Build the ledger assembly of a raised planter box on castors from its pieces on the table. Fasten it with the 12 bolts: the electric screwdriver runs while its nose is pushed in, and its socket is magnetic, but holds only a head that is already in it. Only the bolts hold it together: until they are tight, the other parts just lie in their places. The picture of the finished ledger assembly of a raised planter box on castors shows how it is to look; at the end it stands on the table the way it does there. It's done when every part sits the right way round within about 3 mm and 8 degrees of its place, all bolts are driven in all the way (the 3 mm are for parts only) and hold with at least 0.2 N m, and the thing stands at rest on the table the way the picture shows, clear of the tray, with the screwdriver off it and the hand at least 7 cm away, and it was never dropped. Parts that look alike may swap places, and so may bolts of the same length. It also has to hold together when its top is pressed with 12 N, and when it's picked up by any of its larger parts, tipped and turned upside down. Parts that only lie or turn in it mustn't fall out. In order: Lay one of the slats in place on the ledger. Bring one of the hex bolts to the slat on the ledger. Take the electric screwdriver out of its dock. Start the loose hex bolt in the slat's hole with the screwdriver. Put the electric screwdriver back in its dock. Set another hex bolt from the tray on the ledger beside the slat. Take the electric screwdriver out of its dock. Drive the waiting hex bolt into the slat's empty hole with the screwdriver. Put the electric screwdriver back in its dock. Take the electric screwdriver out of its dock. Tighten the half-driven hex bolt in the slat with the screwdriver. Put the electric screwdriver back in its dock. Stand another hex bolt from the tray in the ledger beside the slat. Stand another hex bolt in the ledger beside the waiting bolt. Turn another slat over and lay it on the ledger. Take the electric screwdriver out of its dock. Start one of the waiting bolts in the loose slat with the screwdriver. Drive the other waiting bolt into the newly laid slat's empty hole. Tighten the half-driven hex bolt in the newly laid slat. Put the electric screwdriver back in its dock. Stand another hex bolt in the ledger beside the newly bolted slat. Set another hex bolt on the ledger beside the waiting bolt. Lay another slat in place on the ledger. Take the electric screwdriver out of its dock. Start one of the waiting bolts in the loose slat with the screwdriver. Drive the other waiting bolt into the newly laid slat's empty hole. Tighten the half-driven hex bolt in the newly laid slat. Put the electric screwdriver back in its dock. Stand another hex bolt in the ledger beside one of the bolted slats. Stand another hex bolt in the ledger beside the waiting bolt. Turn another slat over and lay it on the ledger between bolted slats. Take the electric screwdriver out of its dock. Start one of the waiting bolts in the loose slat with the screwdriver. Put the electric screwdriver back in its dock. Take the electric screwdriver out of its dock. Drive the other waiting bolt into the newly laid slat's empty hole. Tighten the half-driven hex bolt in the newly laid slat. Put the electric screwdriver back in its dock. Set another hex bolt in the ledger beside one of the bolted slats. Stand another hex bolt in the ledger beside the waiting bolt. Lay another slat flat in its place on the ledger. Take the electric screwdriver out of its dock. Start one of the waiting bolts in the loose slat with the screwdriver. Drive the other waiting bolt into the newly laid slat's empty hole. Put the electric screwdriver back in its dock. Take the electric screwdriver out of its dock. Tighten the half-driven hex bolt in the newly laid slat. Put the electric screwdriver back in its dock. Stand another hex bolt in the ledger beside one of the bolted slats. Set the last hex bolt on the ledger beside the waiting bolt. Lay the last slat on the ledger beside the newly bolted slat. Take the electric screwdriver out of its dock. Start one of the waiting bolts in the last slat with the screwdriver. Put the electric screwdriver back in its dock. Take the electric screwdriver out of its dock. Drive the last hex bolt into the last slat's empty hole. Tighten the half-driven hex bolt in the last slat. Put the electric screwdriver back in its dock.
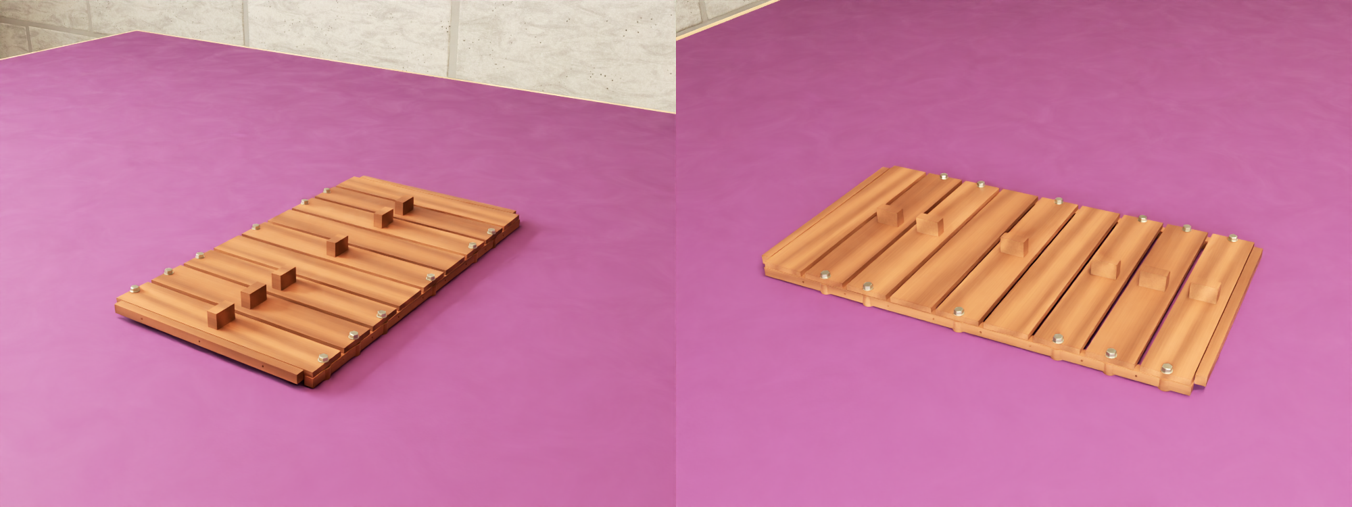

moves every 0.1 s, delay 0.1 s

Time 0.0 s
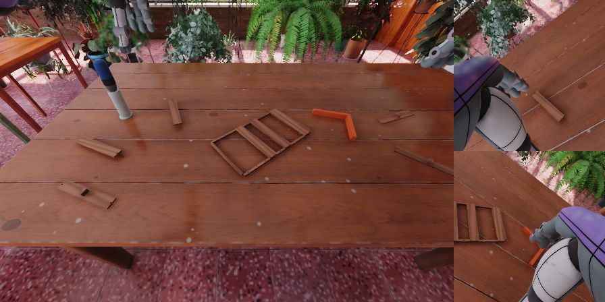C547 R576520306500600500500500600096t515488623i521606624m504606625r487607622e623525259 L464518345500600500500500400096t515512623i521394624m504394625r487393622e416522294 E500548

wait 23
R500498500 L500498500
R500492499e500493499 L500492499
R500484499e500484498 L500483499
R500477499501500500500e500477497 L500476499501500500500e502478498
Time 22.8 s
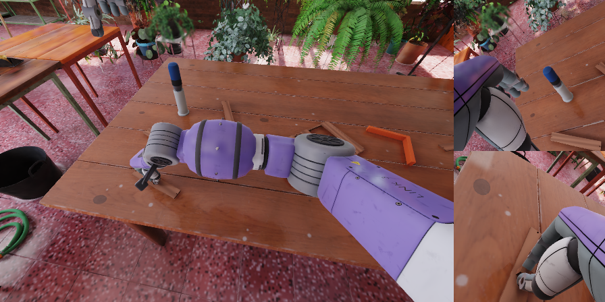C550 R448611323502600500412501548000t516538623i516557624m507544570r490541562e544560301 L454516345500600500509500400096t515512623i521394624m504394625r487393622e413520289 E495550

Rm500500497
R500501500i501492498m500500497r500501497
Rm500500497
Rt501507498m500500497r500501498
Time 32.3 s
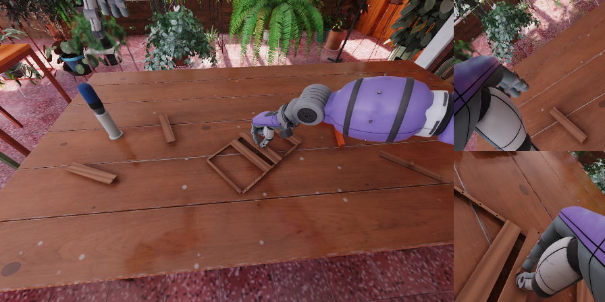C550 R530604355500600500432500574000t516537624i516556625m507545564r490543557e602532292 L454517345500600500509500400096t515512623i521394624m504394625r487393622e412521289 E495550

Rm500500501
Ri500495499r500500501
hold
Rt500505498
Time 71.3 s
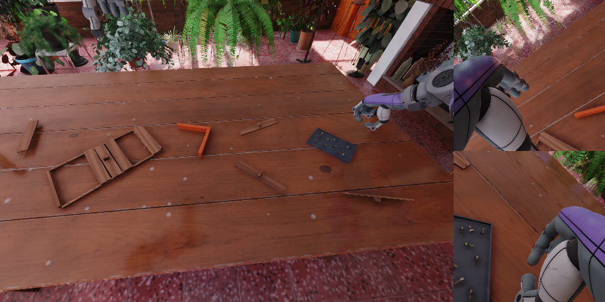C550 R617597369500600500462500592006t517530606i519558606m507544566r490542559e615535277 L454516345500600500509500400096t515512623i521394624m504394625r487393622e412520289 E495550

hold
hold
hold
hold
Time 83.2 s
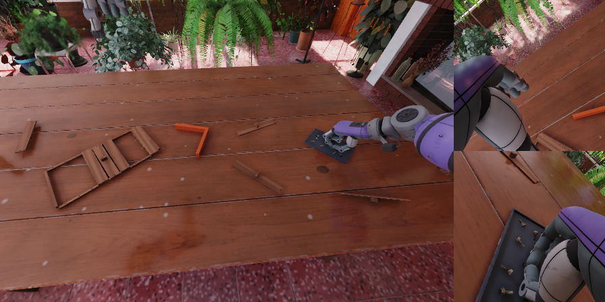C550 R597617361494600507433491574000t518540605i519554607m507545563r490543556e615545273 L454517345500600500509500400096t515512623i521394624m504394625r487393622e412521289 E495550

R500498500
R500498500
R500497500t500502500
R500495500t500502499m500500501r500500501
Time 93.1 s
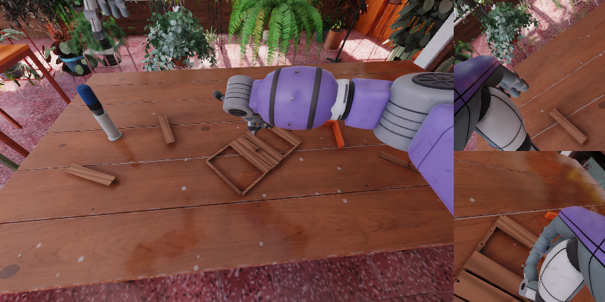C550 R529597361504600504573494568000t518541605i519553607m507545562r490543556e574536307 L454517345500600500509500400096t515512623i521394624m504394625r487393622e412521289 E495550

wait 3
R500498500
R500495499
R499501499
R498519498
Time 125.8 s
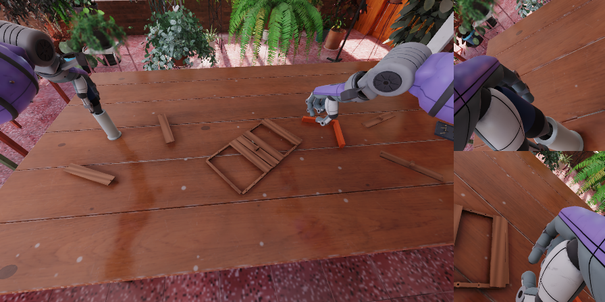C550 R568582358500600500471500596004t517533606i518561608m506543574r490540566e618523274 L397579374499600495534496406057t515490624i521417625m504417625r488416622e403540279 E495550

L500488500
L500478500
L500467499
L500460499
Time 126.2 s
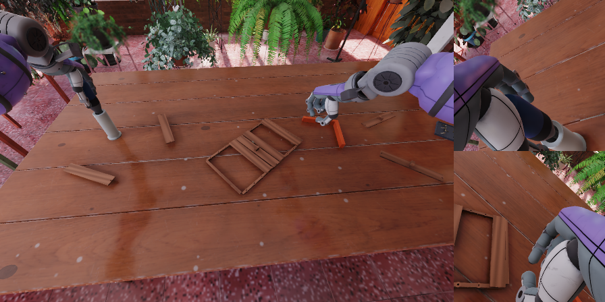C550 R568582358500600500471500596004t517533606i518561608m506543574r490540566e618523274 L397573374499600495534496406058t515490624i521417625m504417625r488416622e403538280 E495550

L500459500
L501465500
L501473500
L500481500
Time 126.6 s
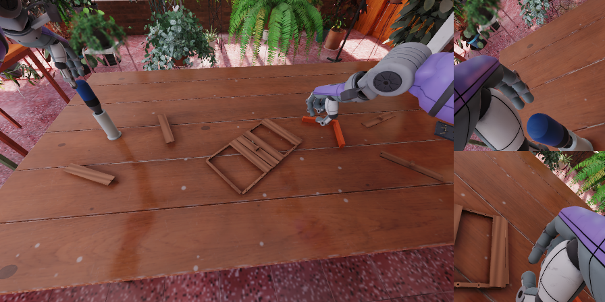C550 R568582358500600500471500596004t517533606i518561608m506543574r490540566e618523274 L397557374499600495534496406058t515490624i521417625m504417625r488416622e404531282 E495550

L500491500
hold
hold
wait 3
R499497501
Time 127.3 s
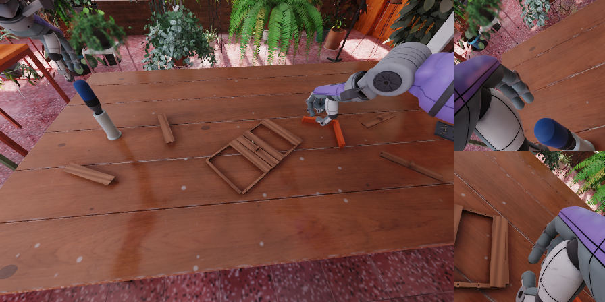C550 R568582358500600500471500596004t517533606i518561608m506543574r490540566e618523274 L397553374499600495534496406058t515490624i521417625m504417625r488416622e405529283 E495550

R496492504500501500500
R490494512501504500500
R481505525501509500500
R474517532501512500500
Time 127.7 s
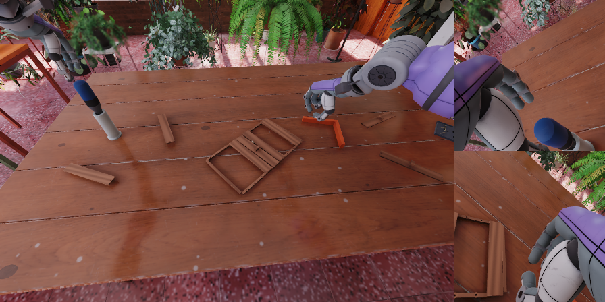C550 R565580361500600501475499597004t517533606i518561608m506543574r490540566e617522276 L397553374499600495534496406058t515490624i521417625m504417625r488416622e405529283 E495550

R469523533502513500500
R467525527503514500500
R465528518503515500500e466512530
R466528506503516499500
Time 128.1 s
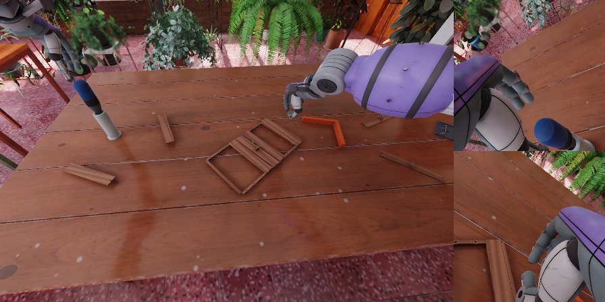C550 R552590374500600503494497600004t517533606i518561608m506543574r490540566e604526291 L397553374499600495534496406058t515490624i521417625m504417625r488416622e405529283 E495550

R465528492503517499500
R465526481503516500500
R469523473503514500500
R473521472502512500500
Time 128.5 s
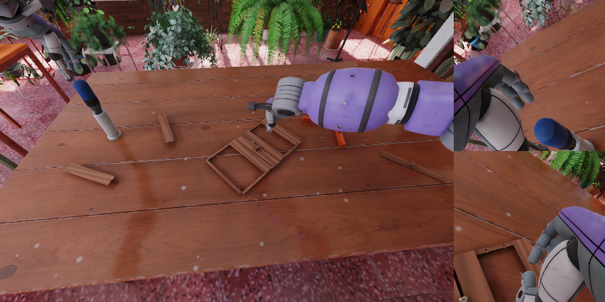C550 R537601370501600506518493598004t517533606i518561608m506543574r490540566e592533299 L397553374499600495534496406058t515490624i521417625m504417625r488416622e405528283 E495550

R480515478502509500500e485510506
R486510485501506500500
R494504493
hold
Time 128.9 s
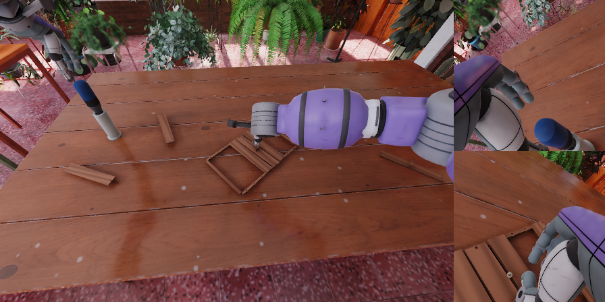C550 R530607362502600509529491595004t517533606i518561608m506543574r490540566e587538301 L397553374499600495534496406058t515490624i521417625m504417625r488416622e405529283 E495550

hold
R500500500
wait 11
R500497501
R499489503500498500500
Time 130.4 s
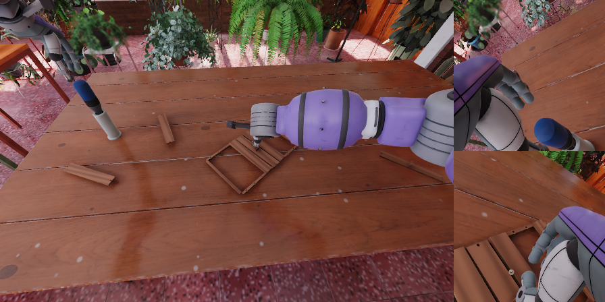C550 R530607361502600508529491595004t517533606i518561608m506543574r490540566e586538301 L397553374499600495534496406058t515490624i521417625m504417625r488416622e405529283 E495550

R498481508500494500500
R497477514500488500500
R497476519500483500500
R497476521500481500500
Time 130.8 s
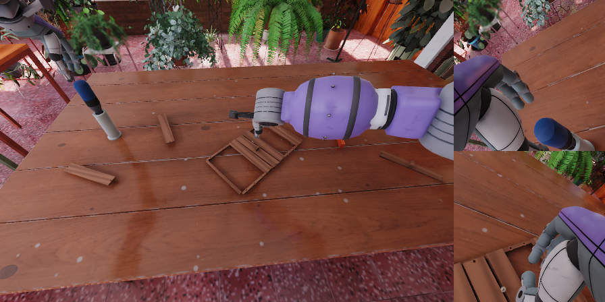C550 R529600366501600509517491598004t517533606i518561608m506543574r490540566e588535301 L397553374499600495534496406058t515490624i521417625m504417625r488416622e405529283 E495550

R496476522500481500500e503483500
R495478522500481500500
R496482520500481500500
R497490515500481500500
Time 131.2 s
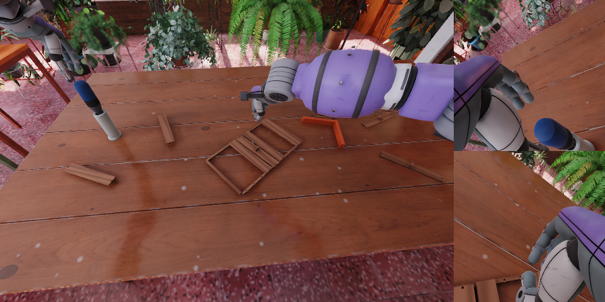C550 R527591374500600508492492599004t517533606i518561608m506543574r490540566e589528301 L397553374499600495534496406058t515490624i521417625m504417625r488416622e405529283 E495550

R498494512501481501500
R498498509501481501500
R499500507500481500500
R499500502500482500500
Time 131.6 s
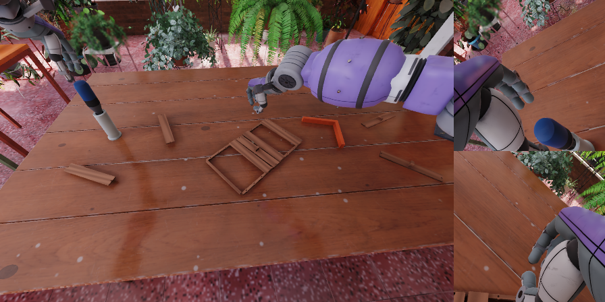C550 R526588379497600508465491593004t517533606i518561608m506543574r490540566e589527301 L397554374499600495534496406058t515490624i521417625m504417625r488416622e405529283 E495550

R500500497500482500500
R501501494500481500500
R501505491500480500500e505505497
R501513488500481500500
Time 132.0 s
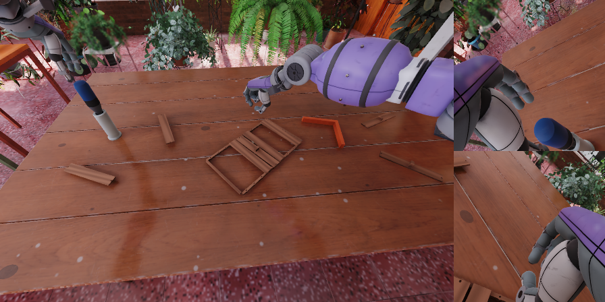C550 R526588379495600507441491580004t517533606i518561608m506543574r490540566e590528301 L397553374499600495534496406058t515490624i521417625m504417625r488416622e405529283 E495550

R502522486500481500500
R503528484500481500500
R503530483500481500500
R503529484500482500500
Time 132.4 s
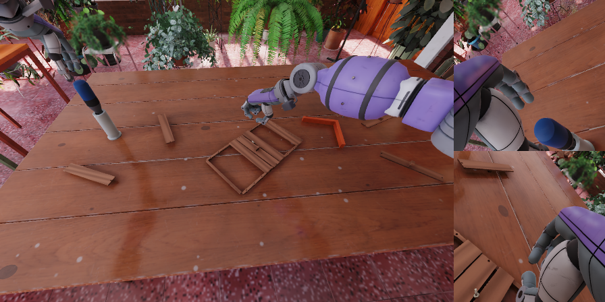C550 R526598372493600505418491557004t517533606i518561608m506543574r490540566e592535299 L397553374499600495534496406058t515490624i521417625m504417625r488416622e405529283 E495550

R502526485500484500500
R502520488500487500500
R501512493500491500500
R501505497
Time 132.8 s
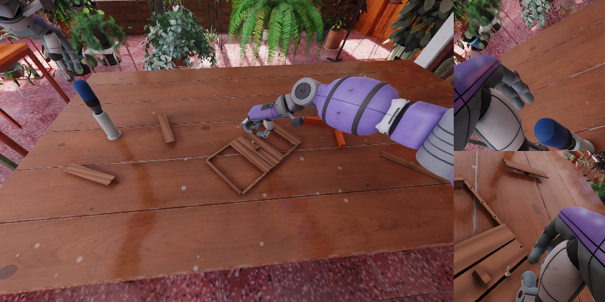C550 R527607366492600504408491539004t517533606i518561608m506543574r490540566e591543297 L397553374499600495534496406058t515490624i521417625m504417625r488416622e405529283 E495550

hold
hold
R500500500
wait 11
R500496501
R499488502500502500500
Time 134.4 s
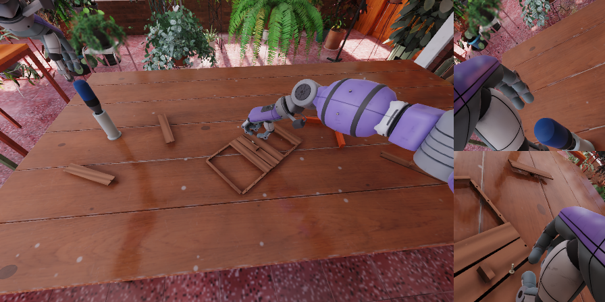C550 R527608366492600503407491537004t517533606i518561608m506543574r490540566e591544297 L397553374499600495534496406058t515490624i521417625m504417625r488416622e405529283 E495550

R499481505500506500500e504485502
R498478510500511500500
R498477514500515500500
R497477515500517500500
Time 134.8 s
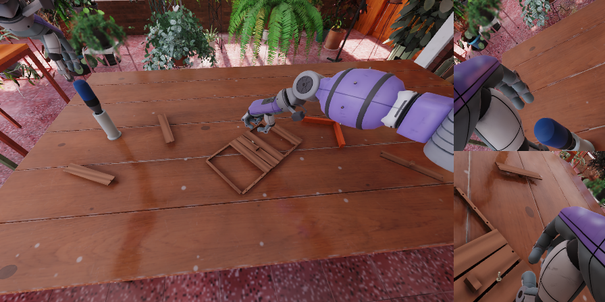C550 R527601368492600504411491545004t517533606i518561608m506543574r490540566e592539298 L397553374499600495534496406058t515490624i521417625m504417625r488416622e405529283 E495550

R497477517500518500500
R497477517500518500500
R497481515500518500500
R498486512500519500500e495481504
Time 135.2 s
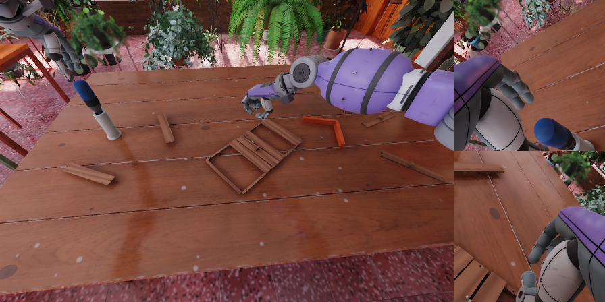C550 R526591375494600506426492567004t517533606i518561608m506543574r490540566e591531299 L397553374499600495534496406058t515490624i521417625m504417625r488416622e405529283 E495550

R499492509500518500500
R499497506500518500500
R499500504500519500500
R500500502500519500500
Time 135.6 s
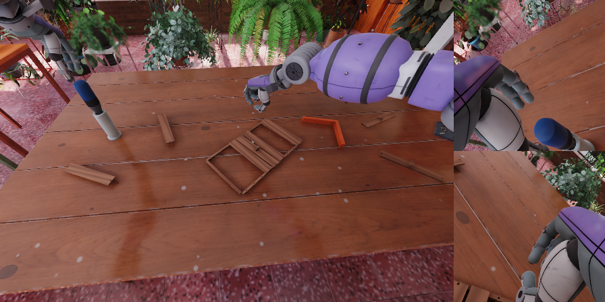C550 R525587379495600507446492584004t517533606i518561608m506543574r490540566e589525301 L397553374499600495534496406058t515490624i521417625m504417625r488416622e405529283 E495550

R501500498500518500500
R501500494500518500500
R501500491500518500500e499497501
R502503489500518500500
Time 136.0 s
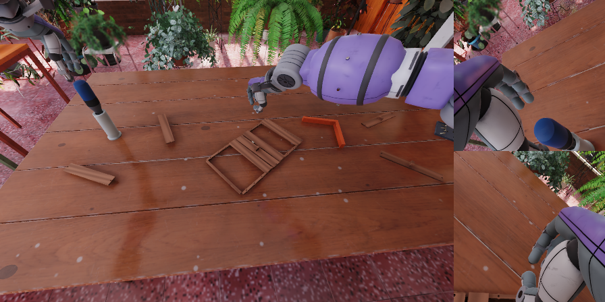C550 R526587379497600508471492595004t517533606i518561608m506543574r490540566e588525302 L397553374499600495534496406058t515490624i521417625m504417625r488416622e405529283 E495550

R502508487500518500500
R502516484500519500500
R502523481500518499500
R503526480500518499500
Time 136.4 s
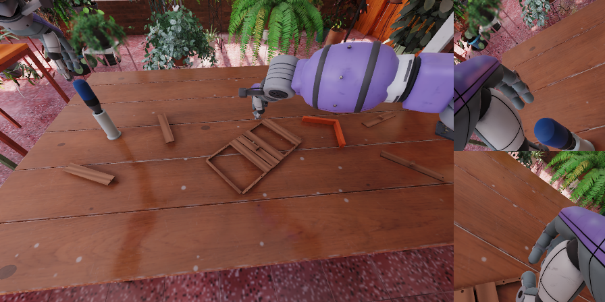C550 R527590373499600509498491600004t517533606i518561608m506543574r490540566e588526302 L397553374499600495534496406058t515490624i521417625m504417625r488416622e405528283 E495550

R504527479500518500500e493513502
R504527480500517500500
R503523483500515500500
R502519486499512500500
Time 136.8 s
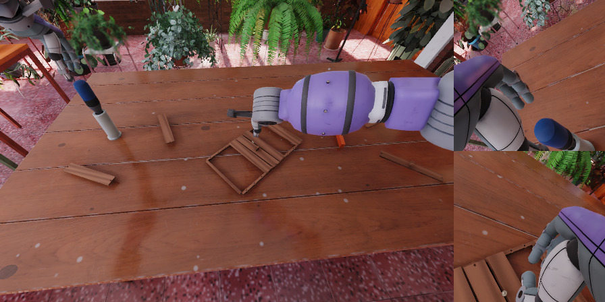C550 R528602365502600509524491597004t517533606i518561608m506543574r490540566e585532302 L397553374499600495534496406058t515490624i521417625m504417625r488416622e405529283 E495550

R501511492500507500500
R500505497500503499500
hold
hold
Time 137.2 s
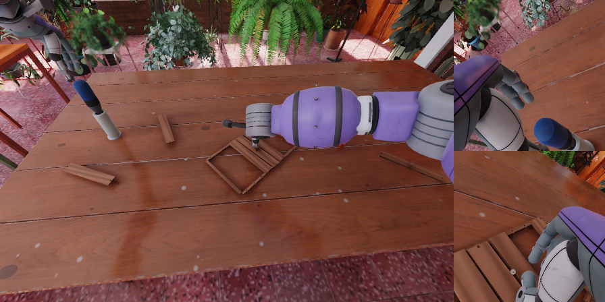C550 R529607361503600509535491593004t517533606i518561608m506543574r490540566e583536303 L397553374499600495534496406058t515490624i521417625m504417625r488416622e405529283 E495550

hold
R500500500
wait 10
R500491501500499500500
R499480503500497500500e504487500
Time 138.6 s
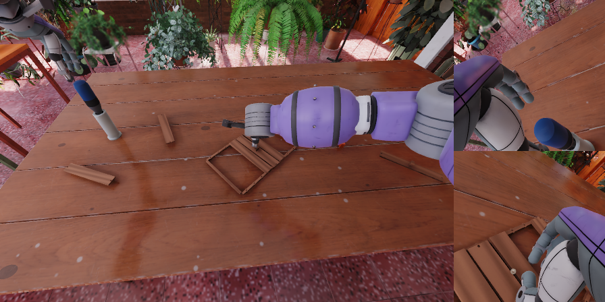C550 R529607361504600508535491593004t517533606i518561608m506543574r490540566e583536303 L397553374499600495534496406058t515490624i521417625m504417625r488416622e405529283 E495550

R498468509500492501500
R497460514500486500500
R497455517500483500500e511474497
R496453517500482500500 Le498499499
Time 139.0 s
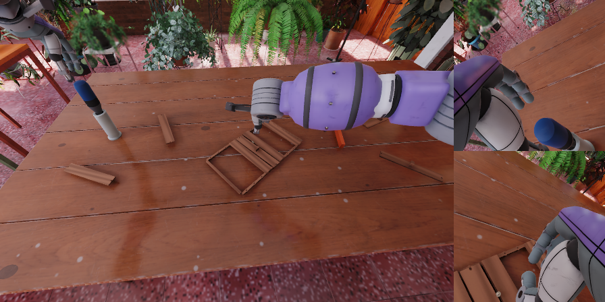C550 R528593365502600509521491597004t517533606i518561608m506543574r490540566e586529302 L397553374499600495534496406058t515490624i521417625m504417625r488416622e405529283 E495550

R496456517500483500500
R496459518500482501500
R497473516500482501500
R498485515500481500500
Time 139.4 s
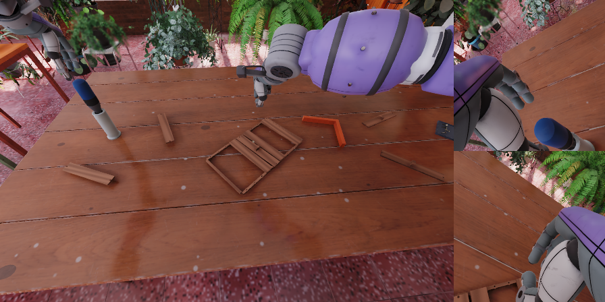C550 R526576371500600509498491600004t517533606i518561608m506543574r490540566e589519301 L397552374499600495534496406058t515490624i521417625m504417625r488416622e404527282 E495550

R498495513500481500500
R498498512500481500500e500499500
R499500510500482500500
R499499509500481500500
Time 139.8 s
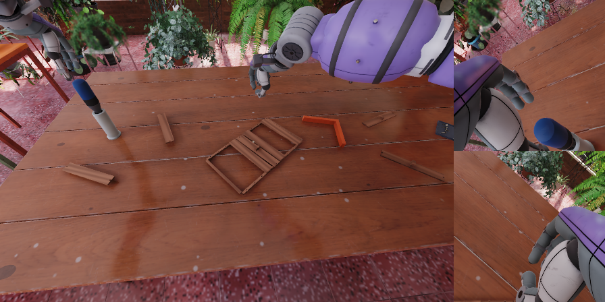C550 R525572377498600508471492595004t517533606i518561608m506543574r490540566e590518300 L397552374499600495534496406058t515490624i521417625m504417625r488416622e404527282 E495550

R500501504500482500500
R500500500501482500500
R502501496500481500500
R501500493500481501500
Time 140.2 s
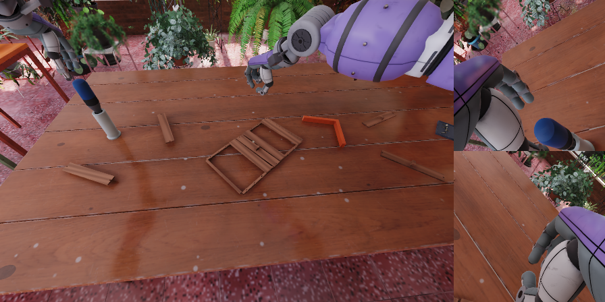C550 R525571379496600507443491582004t517533606i518561608m506543574r490540566e590520300 L397552374499600495534496406058t515490624i521417625m504417625r488416622e404527282 E495550

R501503492500481500500
R502508492500481500500
R502520490500481500500e500514499
R502533489500483500500
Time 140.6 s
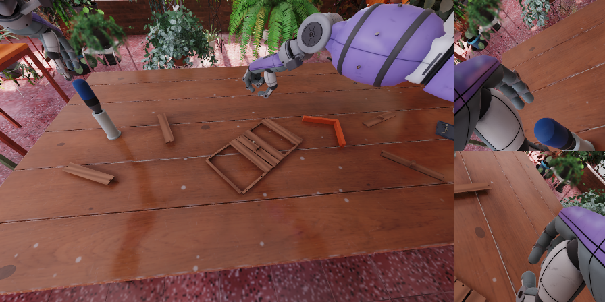C550 R525574376493600506423491563004t517533606i518561608m506543574r490540566e592524300 L397552374499600495534496406058t515490624i521417625m504417625r488416622e404527282 E495550

R501543487500483500500
R501548486499483500500
R502545487500484500500
R503545487500485500500e494524499
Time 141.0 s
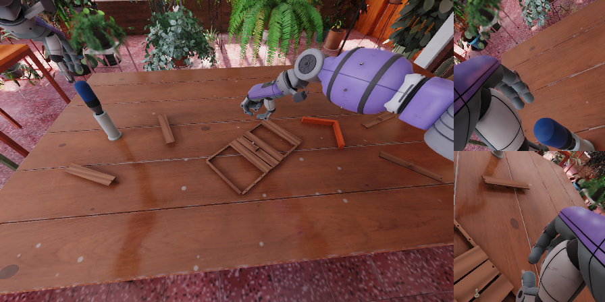C550 R526593370492600503409491541004t517533606i518561608m506543574r490540566e591536299 L397554374499600495534496406058t515490624i521417625m504417625r488416622e404528282 E495550

R503537490500488500500
R502528492500490500500
R501515496
R500507498500498500500
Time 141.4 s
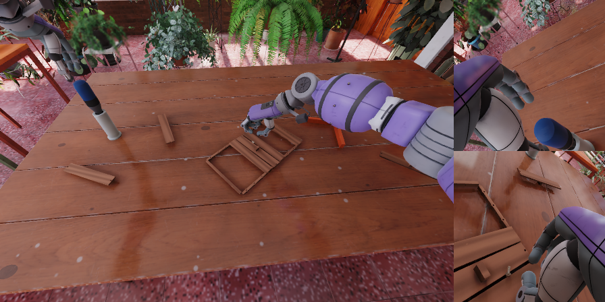C550 R527606366492600502404491527004t517533606i518561608m506543574r490540566e588544298 L397553374499600495534496406058t515490624i521417625m504417625r488416622e404528282 E495550

hold
R500500500
hold
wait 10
R500497500
